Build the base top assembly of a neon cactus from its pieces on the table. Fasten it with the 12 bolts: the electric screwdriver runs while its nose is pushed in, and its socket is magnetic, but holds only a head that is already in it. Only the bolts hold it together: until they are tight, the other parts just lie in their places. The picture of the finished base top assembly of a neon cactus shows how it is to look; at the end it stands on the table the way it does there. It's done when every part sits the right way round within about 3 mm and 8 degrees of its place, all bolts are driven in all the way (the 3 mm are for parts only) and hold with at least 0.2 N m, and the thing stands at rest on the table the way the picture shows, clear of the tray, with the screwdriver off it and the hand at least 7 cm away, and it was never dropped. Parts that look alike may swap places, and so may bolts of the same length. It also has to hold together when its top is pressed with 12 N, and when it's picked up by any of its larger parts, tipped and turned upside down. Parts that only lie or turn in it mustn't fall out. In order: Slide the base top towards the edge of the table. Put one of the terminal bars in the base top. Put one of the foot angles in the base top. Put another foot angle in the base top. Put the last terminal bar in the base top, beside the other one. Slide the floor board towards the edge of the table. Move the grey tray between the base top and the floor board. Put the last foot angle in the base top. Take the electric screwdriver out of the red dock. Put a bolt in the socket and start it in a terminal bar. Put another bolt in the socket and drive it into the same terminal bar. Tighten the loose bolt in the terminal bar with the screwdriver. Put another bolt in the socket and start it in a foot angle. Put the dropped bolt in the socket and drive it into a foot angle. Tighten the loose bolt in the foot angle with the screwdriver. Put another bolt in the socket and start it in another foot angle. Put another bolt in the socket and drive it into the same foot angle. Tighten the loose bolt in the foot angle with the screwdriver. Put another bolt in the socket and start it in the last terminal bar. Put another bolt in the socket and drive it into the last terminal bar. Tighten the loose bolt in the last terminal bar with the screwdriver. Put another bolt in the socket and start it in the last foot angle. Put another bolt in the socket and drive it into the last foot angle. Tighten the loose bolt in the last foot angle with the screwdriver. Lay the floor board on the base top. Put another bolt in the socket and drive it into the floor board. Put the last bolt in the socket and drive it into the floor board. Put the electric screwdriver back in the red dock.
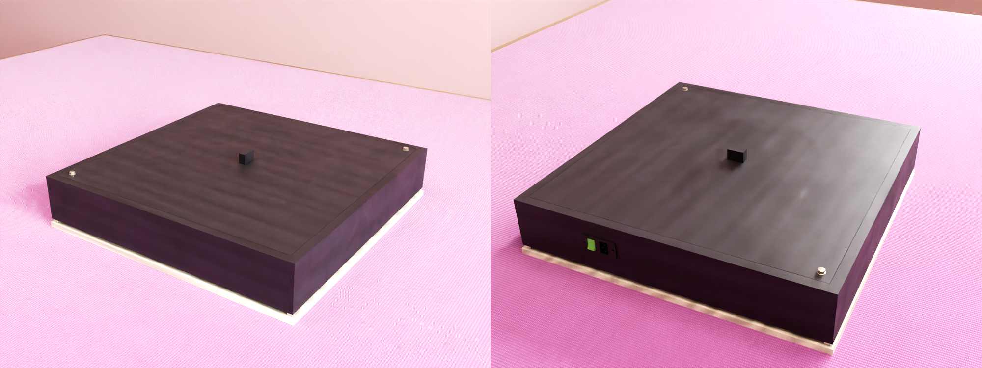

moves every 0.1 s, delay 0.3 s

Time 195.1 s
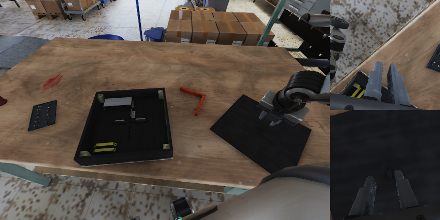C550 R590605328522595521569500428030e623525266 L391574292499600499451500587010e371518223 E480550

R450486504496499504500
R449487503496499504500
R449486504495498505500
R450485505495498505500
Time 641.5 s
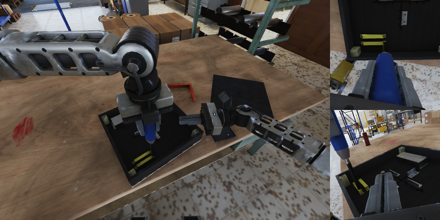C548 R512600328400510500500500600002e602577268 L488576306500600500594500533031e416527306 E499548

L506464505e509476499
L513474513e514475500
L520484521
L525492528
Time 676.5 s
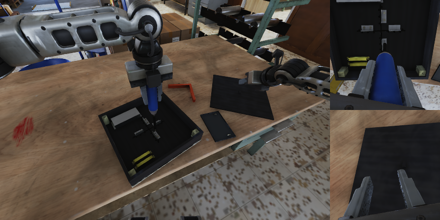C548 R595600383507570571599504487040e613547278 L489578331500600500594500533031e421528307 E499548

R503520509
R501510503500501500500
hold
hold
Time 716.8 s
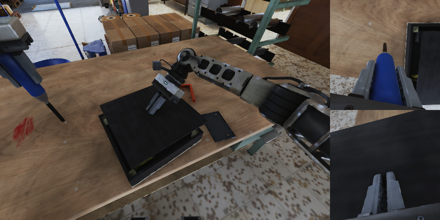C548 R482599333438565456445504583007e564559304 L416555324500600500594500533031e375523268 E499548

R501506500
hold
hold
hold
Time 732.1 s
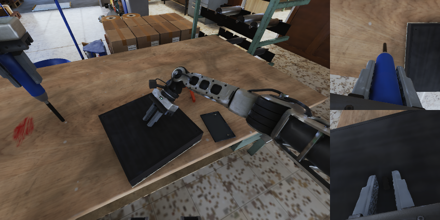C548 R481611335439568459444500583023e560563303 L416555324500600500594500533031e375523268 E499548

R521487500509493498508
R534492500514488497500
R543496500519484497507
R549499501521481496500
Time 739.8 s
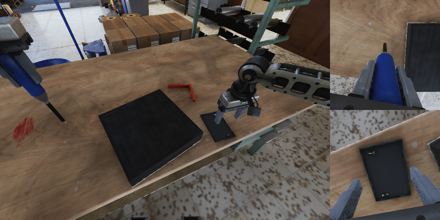C548 R559609335500600500403500476072e609545283 L415555324500600500594500534031e375523268 E499548

R509506497500529500489e505499495 L522489501
R510506496500533500500 L534492502
R510507495500534500489 L543495503e516489524
R511507495500534500500 L548496503
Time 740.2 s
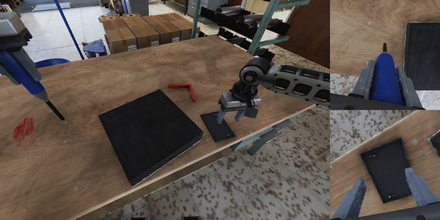C548 R561611334500600500400500500052e610546281 L419552324500600500594500534031e377522271 E499548

R511508495500534500490 L548496504e522484526
R509508496500534500500 L548497504
R507509497500534500489 L548496504
R505511499500534500500 L547496504
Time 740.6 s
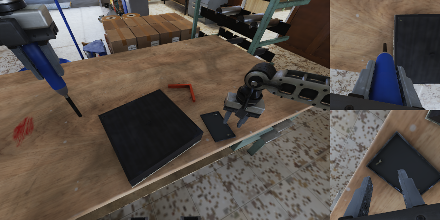C548 R566614332500600500415500553030e613546278 L439550325500600500594500533031e385517282 E499548

R503513499500533500491 L547496504e532489524
R501516499500530500500 L547497505
R501518499500525500500 L548497505
R501517500500516500500 L550496504
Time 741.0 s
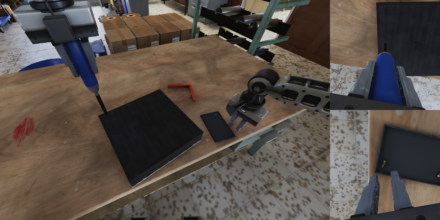C548 R568618331500600500446500584010e613548276 L457549326500600500594500534031e398513293 E499548

R501513500500508500500 L549496504500500500500
L547497504
L542499503e537493510
L532499502
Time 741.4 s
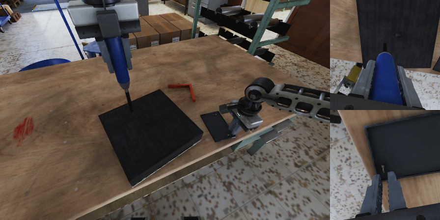C548 R569625330500600499474501597010e612551276 L478548327500600500594500534031e415509302 E499548

R500500500 L520499502
L509499501
hold
hold
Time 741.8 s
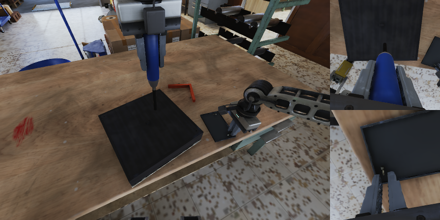C548 R569626331500600500475500597010e612551276 L494547328500600500594501534031e428507305 E499548

hold
hold
hold
hold
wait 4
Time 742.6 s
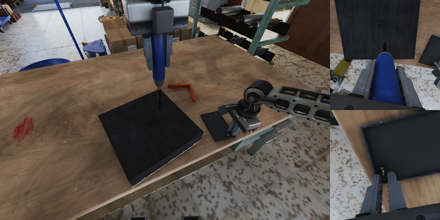C548 R569626331500600500475500597010e612551276 L495547329500600500594500534031e429507305 E499548

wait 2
R500501499
R500503499
R500505500
R500506501
R500505500
R499503500
R499501501
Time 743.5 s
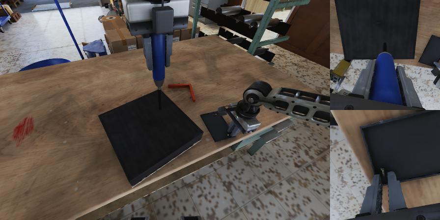C548 R569628331500600500475500597010e612552276 L495547329500600500594500534031e429507305 E499548

R499502501
R499503501
R499504501
hold
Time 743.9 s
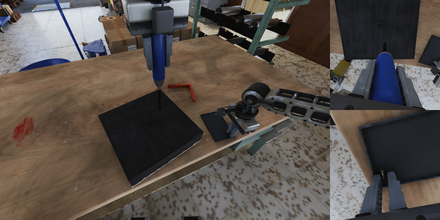C548 R569628331500600499475501597011e612553277 L495547329500600500594500534031e429507305 E499548

R499504501501500500495
hold
hold
hold
hold
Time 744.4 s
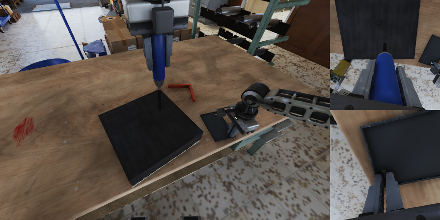C548 R569629330501600499475501597005e611553277 L495547329500600500594500534031e429507305 E499548

hold
hold
hold
hold
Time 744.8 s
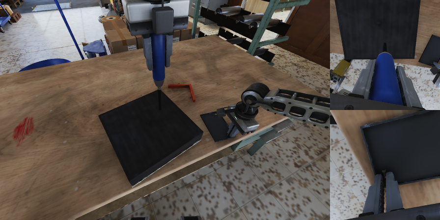C548 R569629330501600499475502597005e611553277 L495547329500600500594500534031e429507305 E499548

R499504504502500501505
hold
R499504501
R499503501
R499501501
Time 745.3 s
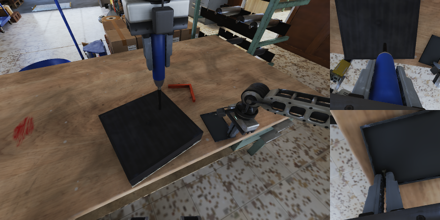C548 R569629331501600499475501597011e611553277 L495547329500600500594500534031e429507305 E499548

R500497501
R500491501501500501528
R502484501
R504479501500500500538
R504480501
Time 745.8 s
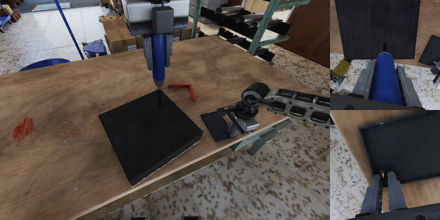C548 R569627331500600500475500597012e612552276 L495547329500600500594500534031e429507305 E499548

R504485501
R502492500
R501497500
hold
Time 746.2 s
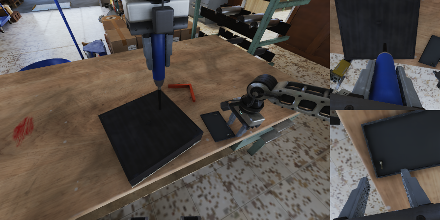C548 R570620331500600500475500597050e614549276 L495547329500600500594500534031e429507305 E499548

hold
hold
hold
hold
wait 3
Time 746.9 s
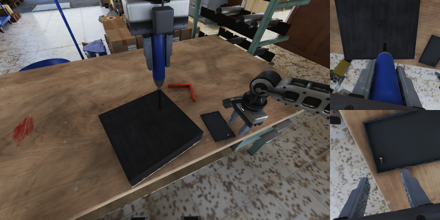C548 R571618331500600500475500597050e614549275 L495547329500600500594500534031e429507305 E499548

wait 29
R499501499500500500490
R498504498
R497508498500500500463
R497514498
R497516498
R499513499
R500508499
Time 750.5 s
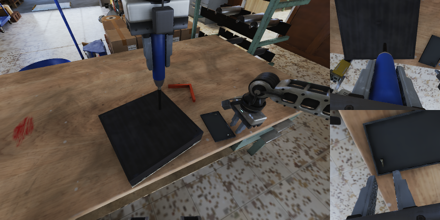C548 R570622331500600500475500597007e613550276 L495547329500600500594500534031e429507305 E499548

hold
hold
hold
hold
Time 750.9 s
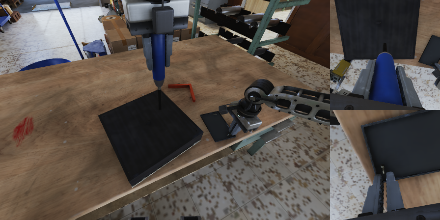C548 R569626330500600500475500597007e612552276 L495547329500600500594500534031e429507305 E499548

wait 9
R500502500
R499504500
R499506500
R499505500
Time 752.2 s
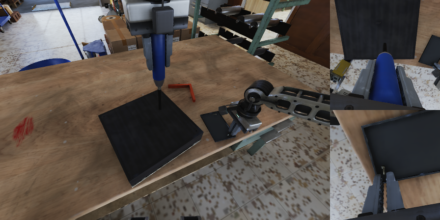C548 R569626330500600500475500597007e612552276 L495547329500600500594500534031e429507305 E499548

R499504501
hold
R500501501
R500502500
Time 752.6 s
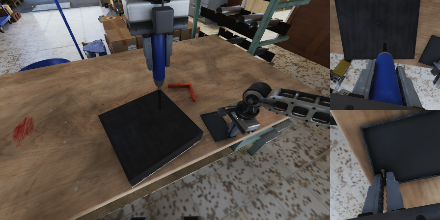C548 R569628330500600500475500597007e612553276 L495547329500600500594500534031e429507305 E499548

R499503500
R499503500
R500503500
hold
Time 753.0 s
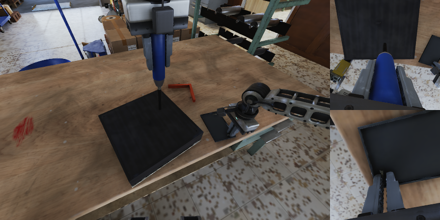C548 R568629331500600500475500597007e611553277 L495547329500600500594500534031e429507305 E499548

R500500499500500500503
R500500499500500500503
hold
hold
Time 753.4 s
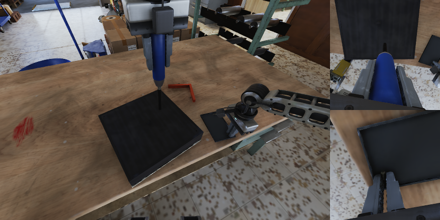C548 R569629331500600500475500597009e611553277 L495547329500600500594500534031e429507305 E499548

hold
hold
R500500500500500500503
R500500500500500500503
R501500499500500500495
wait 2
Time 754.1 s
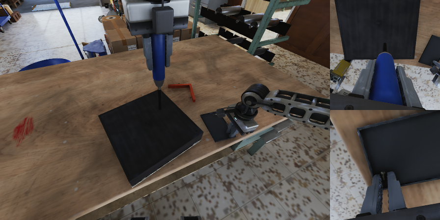C548 R568629331500600500475500597012e611553277 L495547329500600500594500534031e429507305 E499548

R500500500
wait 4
R499500500
R498500500
R496500499
R495501499
R496501499
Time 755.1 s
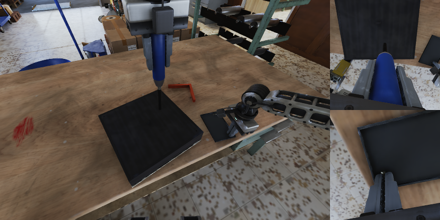C548 R568629331500600500475500597003e611553277 L495547329500600500594500534031e429507305 E499548

hold
hold
R499501500500500500495
hold
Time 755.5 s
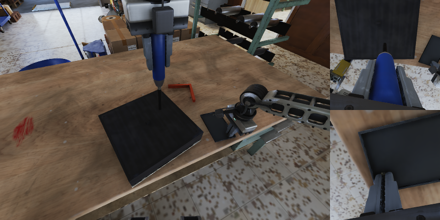C548 R567629330500600500475500597003e611554277 L495547329500600500594500534031e429507305 E499548

hold
hold
hold
hold
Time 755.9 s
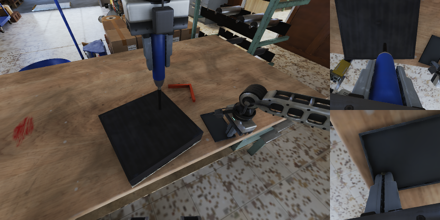C548 R567629330500600500475500597002e611554277 L495547329500600500594500534031e429507305 E499548

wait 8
R500500500
R500493500500500501500 L504501500
R499484500500500502500 L509504500
R497470499499502508500 L517508501
R492462498499503516500 L522511501
R482465498499504525500 L525512501
R471473497498505531500 L524511500
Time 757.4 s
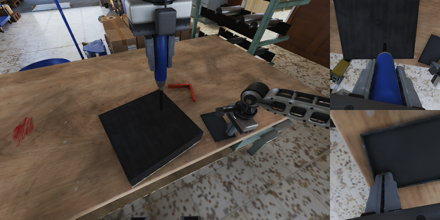C548 R566625330498600500476499597002e613551276 L498549329500600500594500534031e432508306 E499548

R459481498497505534500e505502490 L519508500
R451486498497505534500 L512506500
R448489498496505534500 L505503500
R448490497495504534500
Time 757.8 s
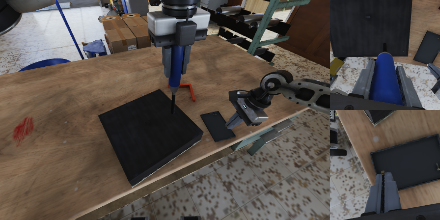C548 R554610329455589500485493599002e617549269 L508554329500600500594500534031e441510307 E499548

R450489498495504534500
R451489497495503534500
R453488497495503533500
R456489497495503531500
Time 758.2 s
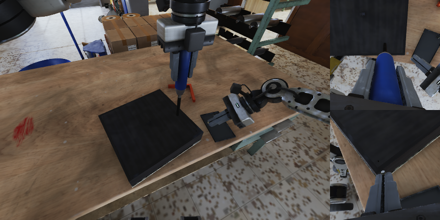C548 R535606329422562499493493600002e614558269 L510555329500600500594500534031e442510307 E499548

R466491498496502524500
R478494499497501516500
R489497500499500508500
hold
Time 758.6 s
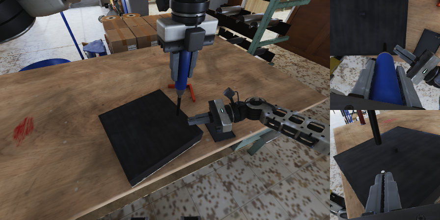C548 R515601328401517500500499600002e605573268 L510555329500600500594500534031e442510307 E499548

hold
hold
hold
hold
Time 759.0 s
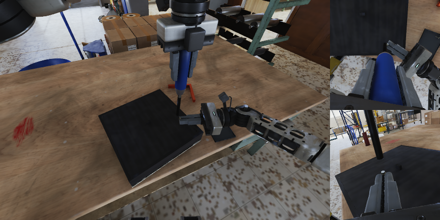C548 R512601328401510500500500600002e603576268 L510555329500600500594500534031e442510307 E499548

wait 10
L502501500
L503503500
L505506500
L506507500
L505507500
R500499499 L503506500
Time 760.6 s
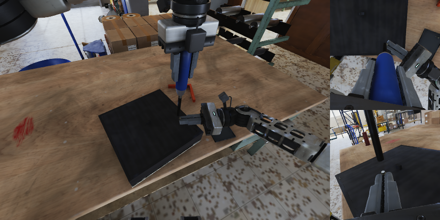C548 R512601328401510500500500600002e603576268 L511557329500600500594500534031e443511307 E499548

L501506500
L500506499
L499506500
L499507500
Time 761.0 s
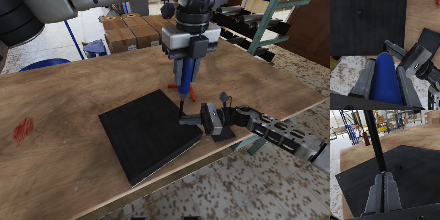C548 R512601328401511500500500600002e603576268 L513560329500600500594500534031e444512308 E499548

L499506500
L499505500
L499503501
L500501501
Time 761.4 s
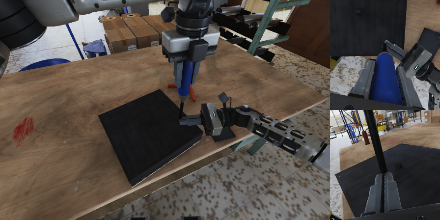C548 R512601328401512500500500600002e603576268 L513561328500600499594500533031e444513308 E499548

L500499501
L500498500
hold
hold
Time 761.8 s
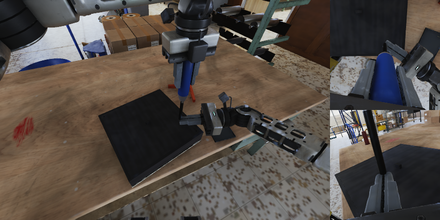C548 R512601328401511500500500600002e603576268 L512561329500600499594501534031e444513308 E499548

hold
hold
hold
hold
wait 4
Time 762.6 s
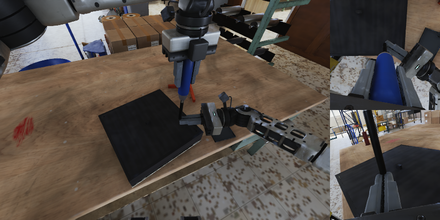C548 R512601328401511500500500600002e603576268 L512560329500600499594501534031e444513308 E499548

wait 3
R500499500500500500514
R500499500500500500508
hold
hold
L500500500
R503499500 L499496500
R507499501499500500500 L497492501
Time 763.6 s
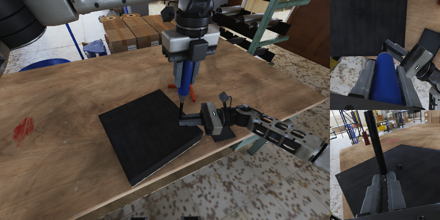C548 R512601328401511500500500600010e603576268 L512560329500600500594500534031e444513308 E499548

R513500502495501498503 L488488502
R517502503489502495503 L477487504
R516504506482504490500 L465490507
R514506509476505486496 L457495509
R512507511473507485500 L452498510
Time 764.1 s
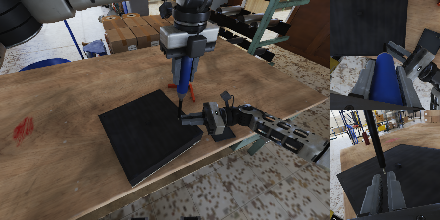C548 R517600329401514501502508600013e606573268 L507557330500600500594500534031e439511307 E499548

R512508511472509484500 L451498510
R513507510472510484500e505475513 L452498510e463500489
R514507510473512484500 L453499510
R514507510474514484500 L453499510
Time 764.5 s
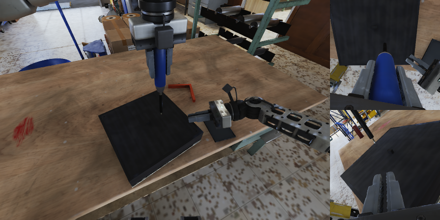C548 R522603332405531501514538591007e609564272 L491556334500600500594500534031e423512305 E499548

R514507510475515484500 L452499510
R514507511476517485500 L452498510
R514508511476518485500 L452499510
R514507511477519484500 L452499509
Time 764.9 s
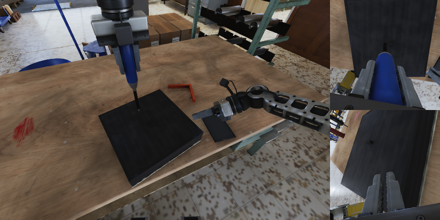C548 R528606337416555501544565562007e610555277 L468556339500600500594500534031e408514300 E499548

R515506511479521484500 L452500509
R515506510480522484500 L457503508
R515506510481523484500 L464507507
R514506511483524484500 L476514506
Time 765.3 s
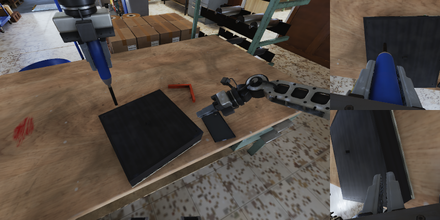C548 R535609342431572501571567522007e609548282 L447556343500600500594500534031e397516293 E499548

R514505511484525485500 L488520503e493506495
R515505510485526485500 L496519501
R516504510487527484500 L499513499
R516504510489528484500e488484513 L500507499
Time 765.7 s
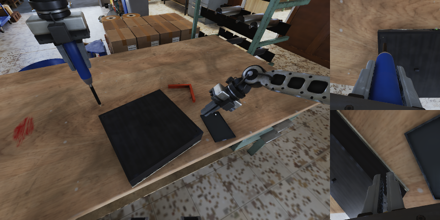C548 R540612346447585501584552484007e606542287 L437560346500600500594500534031e393520290 E499548

R515503510490528485500
R515504510492528485500 L500499500
R516505510493529484500
R515505510495529485500
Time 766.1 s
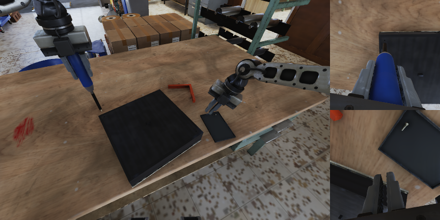C548 R547613350468595501578527444007e601536293 L436566346500600500594500534031e392521290 E499548

R515507510497527486500
R513514509498521489500
R509522507499515492500
R505525503499508496500
